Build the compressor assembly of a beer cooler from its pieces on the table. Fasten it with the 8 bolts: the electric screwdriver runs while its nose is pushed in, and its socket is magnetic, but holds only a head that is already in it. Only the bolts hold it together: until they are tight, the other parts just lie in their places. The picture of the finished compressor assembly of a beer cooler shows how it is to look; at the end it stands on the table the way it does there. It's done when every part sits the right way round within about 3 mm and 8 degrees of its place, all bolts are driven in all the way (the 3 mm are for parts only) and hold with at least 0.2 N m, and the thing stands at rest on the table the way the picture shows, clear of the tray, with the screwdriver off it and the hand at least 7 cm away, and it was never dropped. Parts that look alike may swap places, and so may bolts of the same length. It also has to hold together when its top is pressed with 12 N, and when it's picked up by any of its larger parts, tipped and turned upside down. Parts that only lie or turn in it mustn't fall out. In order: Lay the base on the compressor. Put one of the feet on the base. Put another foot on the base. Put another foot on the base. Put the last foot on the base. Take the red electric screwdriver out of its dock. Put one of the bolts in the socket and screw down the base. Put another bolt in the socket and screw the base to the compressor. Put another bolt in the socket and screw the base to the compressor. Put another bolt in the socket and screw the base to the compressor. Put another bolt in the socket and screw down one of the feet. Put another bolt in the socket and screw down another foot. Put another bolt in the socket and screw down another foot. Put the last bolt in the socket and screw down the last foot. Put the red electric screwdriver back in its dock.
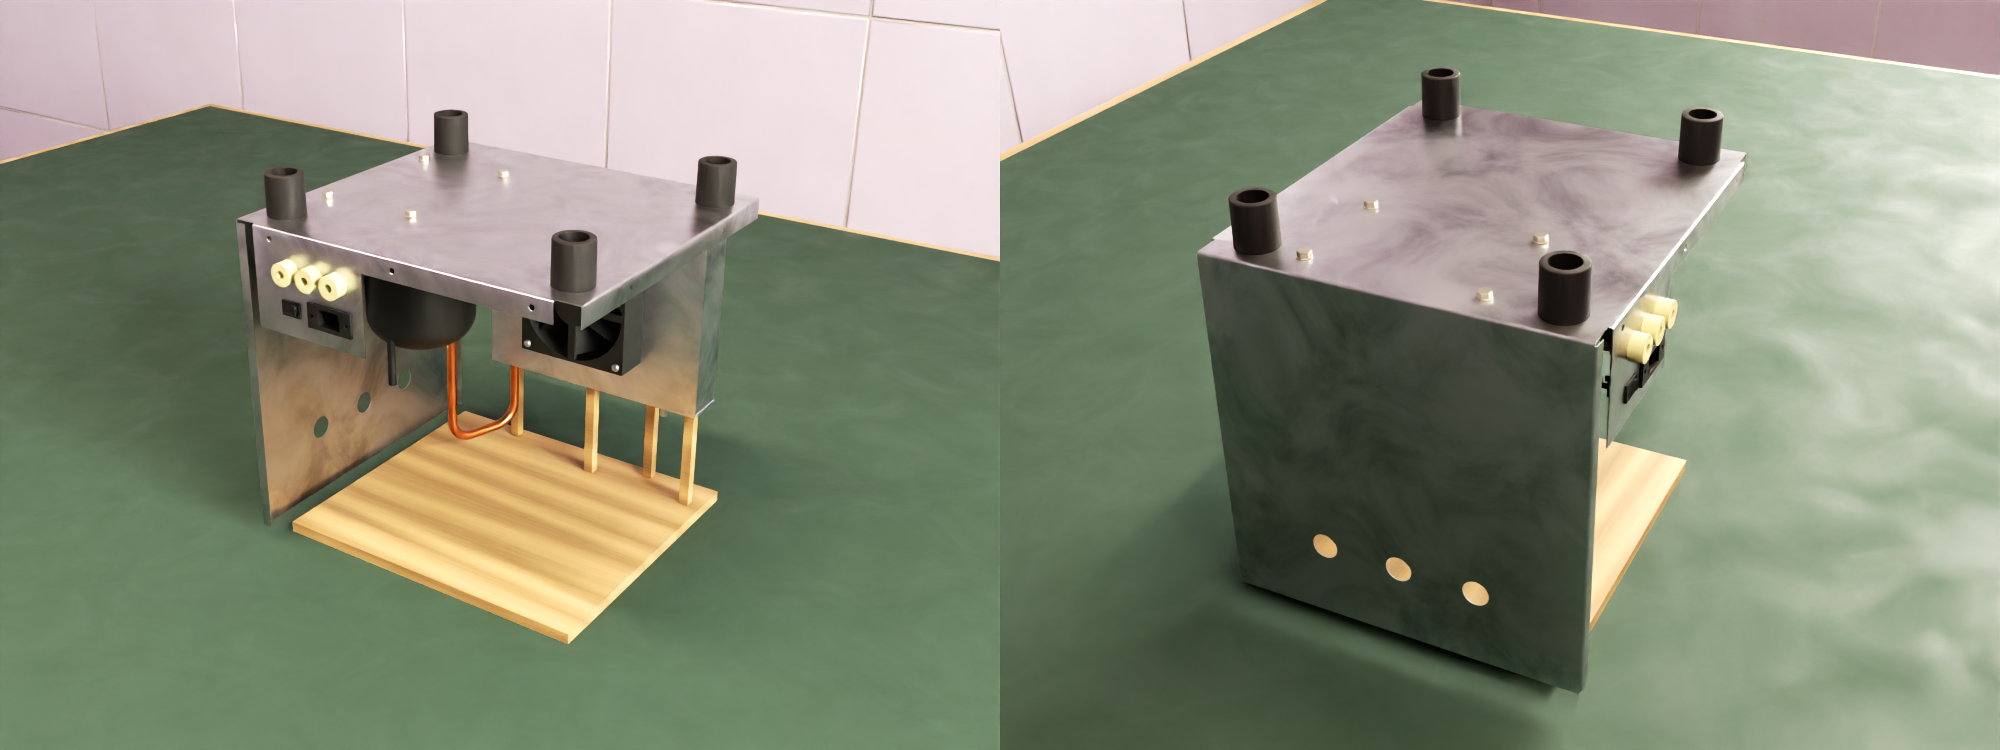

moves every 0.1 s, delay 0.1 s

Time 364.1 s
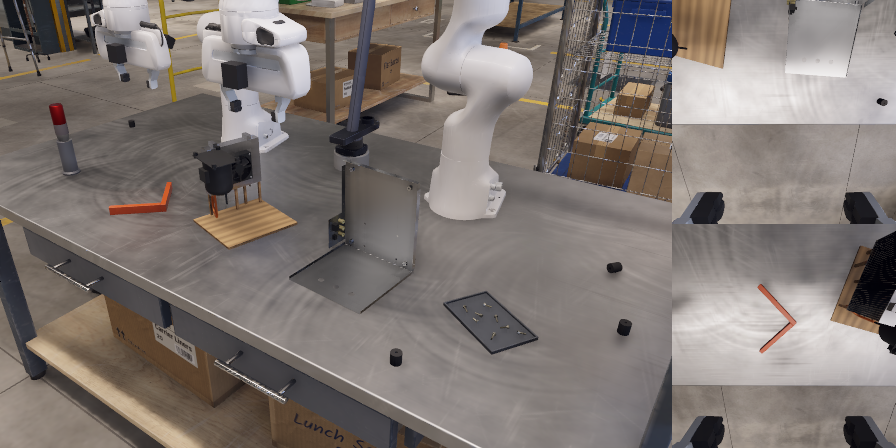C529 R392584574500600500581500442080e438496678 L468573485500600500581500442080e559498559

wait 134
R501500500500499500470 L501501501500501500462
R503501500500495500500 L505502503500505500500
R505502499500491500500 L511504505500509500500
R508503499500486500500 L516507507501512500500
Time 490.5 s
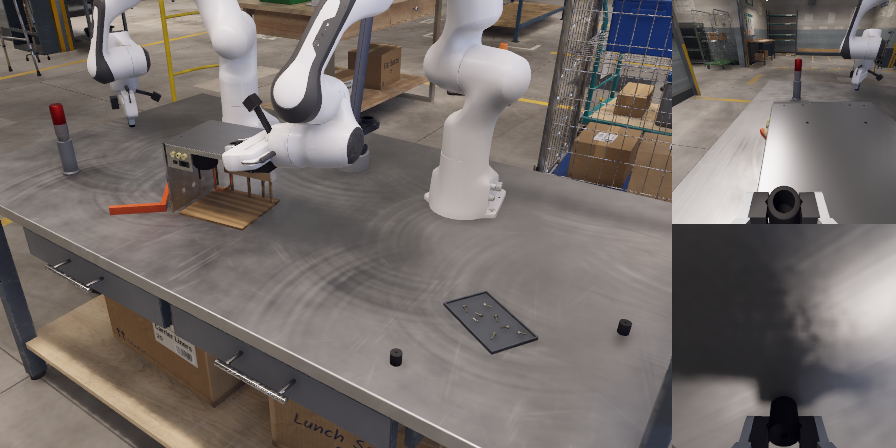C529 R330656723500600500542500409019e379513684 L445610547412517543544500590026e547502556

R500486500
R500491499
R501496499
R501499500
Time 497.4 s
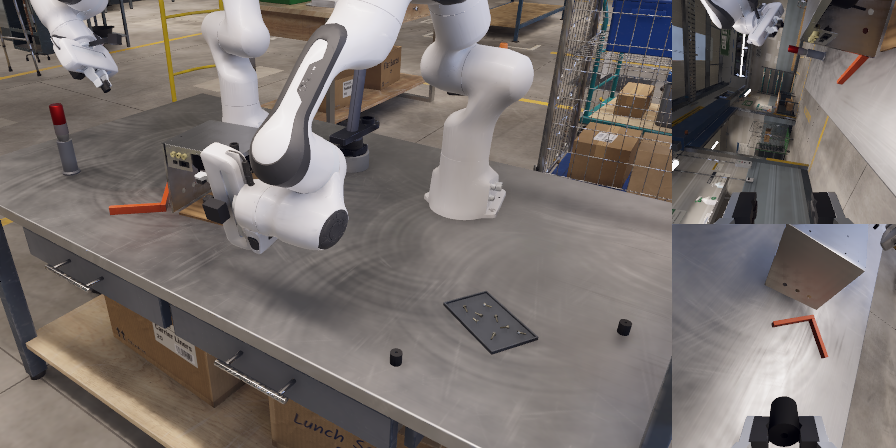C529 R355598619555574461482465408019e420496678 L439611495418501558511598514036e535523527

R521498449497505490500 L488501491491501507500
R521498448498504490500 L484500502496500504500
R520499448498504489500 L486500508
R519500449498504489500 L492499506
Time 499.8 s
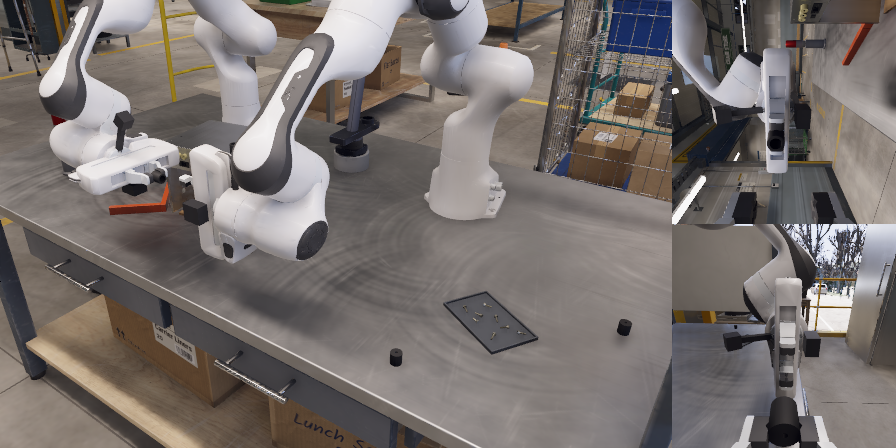C529 R419609502582503442442499418019e402529618 L432611492419499559499600501036e532527525

R514501488
R506500495
hold
hold
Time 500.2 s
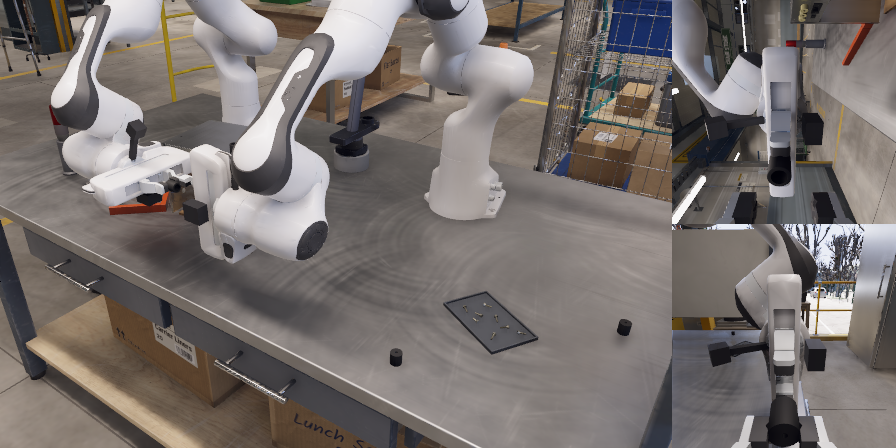C529 R425610497581501442442500419019e403532615 L432611492419499559499600501036e532528525

R500500499
hold
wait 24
L497499502
L492498505
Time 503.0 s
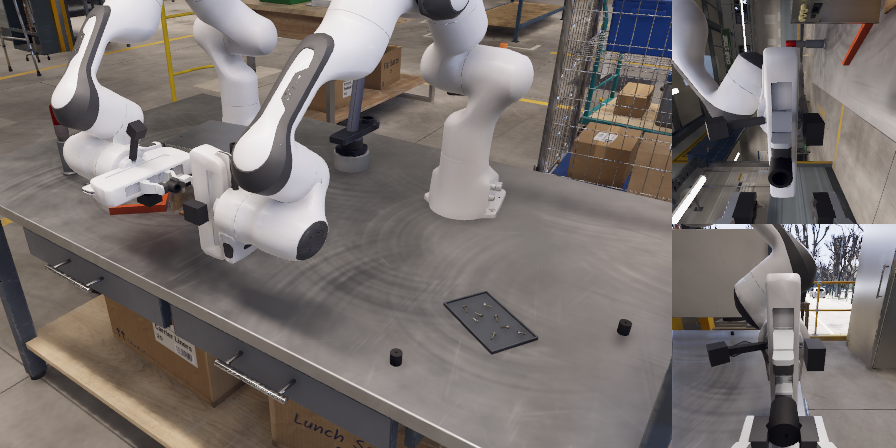C529 R425610496581501442442500419019e403532615 L432611492419499559499600501036e532528525

L490498507
L491499506
L493500505
L493499505
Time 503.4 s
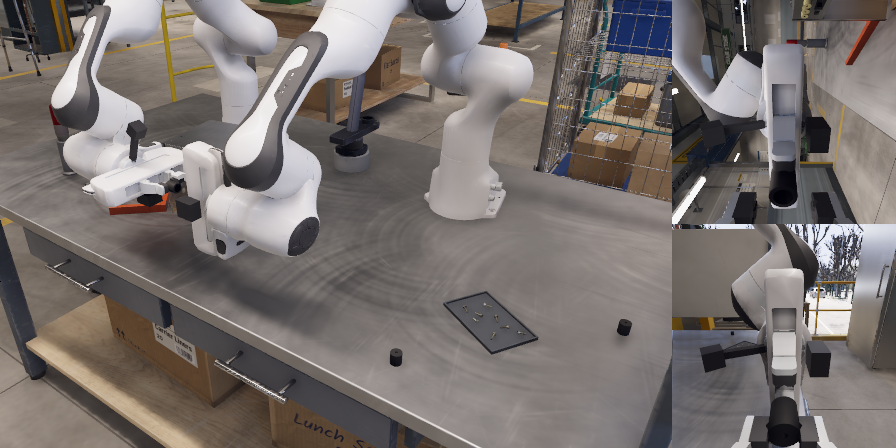C529 R425610496581501442442500419019e403532615 L428610495419499559499600501036e531528525

L495500503
L498500501
hold
L501500500500500500464
hold
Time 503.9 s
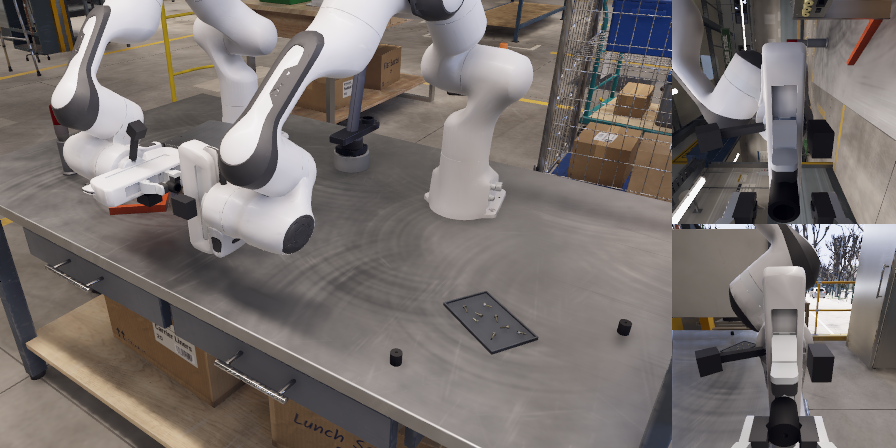C529 R425610496581501442442500419019e403532615 L426610496419499559499600501036e530528526

hold
hold
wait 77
R500500500500500500520
hold
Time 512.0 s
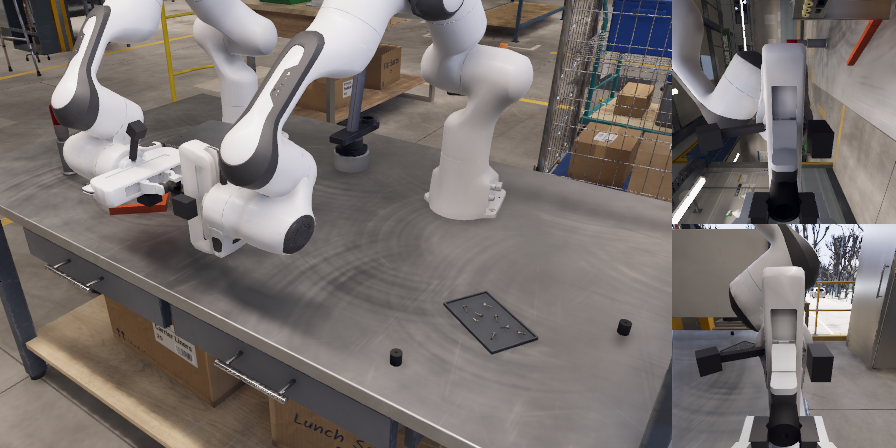C529 R425610496581501442442500419019e403532615 L426610496419499559499600501019e530528526

hold
hold
hold
hold
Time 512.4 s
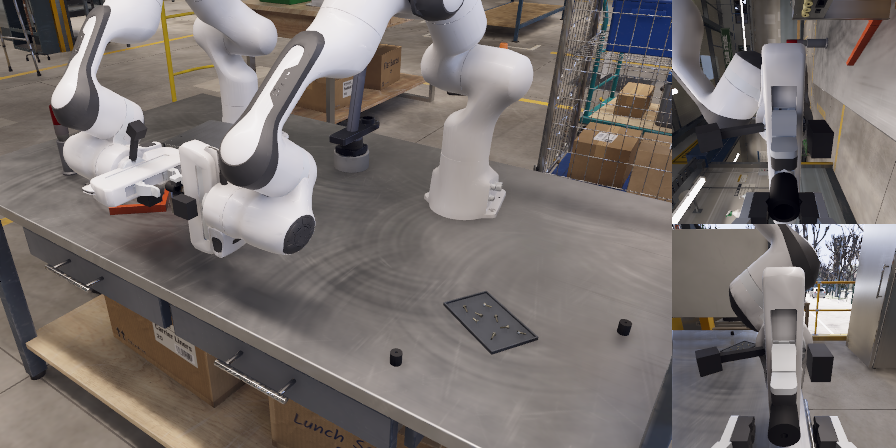C529 R425610496581501442442500419039e403532615 L427610496419499559499600501019e530528526

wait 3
Re504499499
Re511499497
Re515499496
Re516499496
R499500501e514499496 L500500499
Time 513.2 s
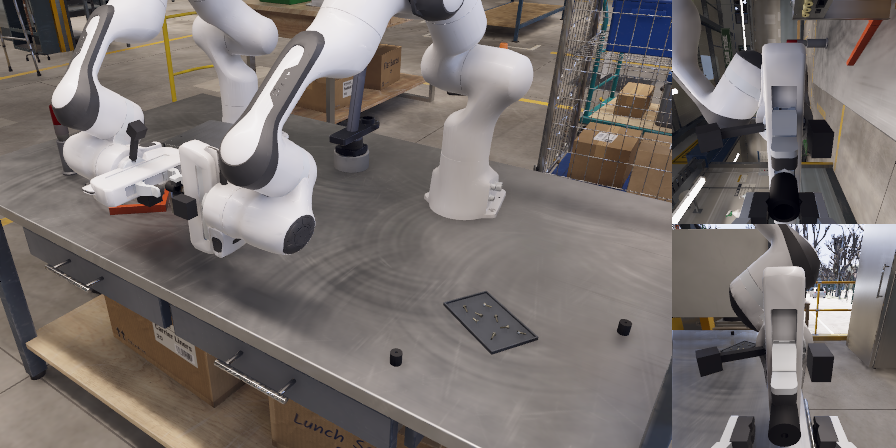C529 R425610496581501442442500419039e407532614 L426610496419499559499600501019e530528526

R493499506 L507500495
R484496512 L515499491499500499500
R481483516502500504500 L515493499494500497500
R486467516505500508500 L507485515489501494500
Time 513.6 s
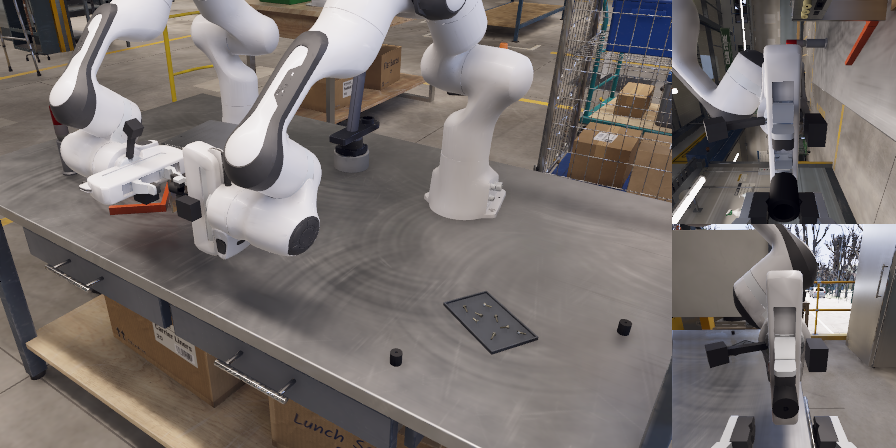C529 R422610499581501441441500419039e410530614 L430610494419500559500600500019e532527525

R491453514507500510500 L499480528486501492500
R491451515508500512500 L498480532484501491500
R492448515508499512500 L497481535483502491500
R491448516508499512500 L496483536483503491500
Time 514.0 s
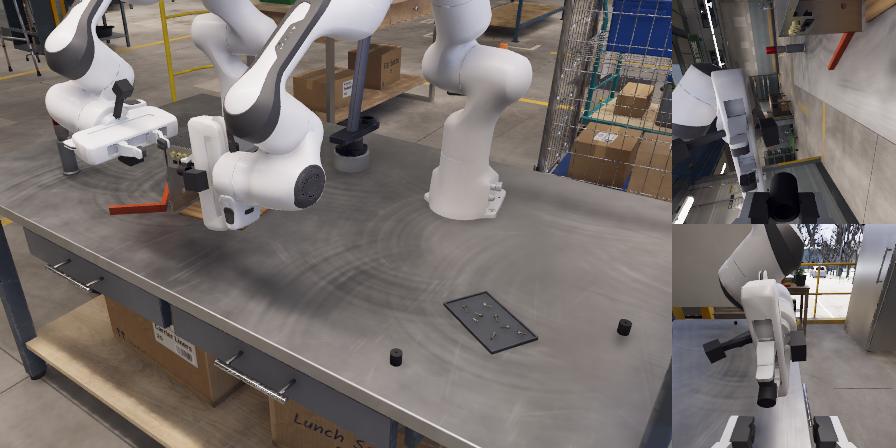C529 R417593506580517442441500419039e413516626 L431603503420519557509598481019e536515537

R490451516509500513500 L495489537484503490500
R491451516508500513500 L494493538484503490500
R490452518508499513500 L494496539485503490500
R490453521509499513500 L495498540485504490500
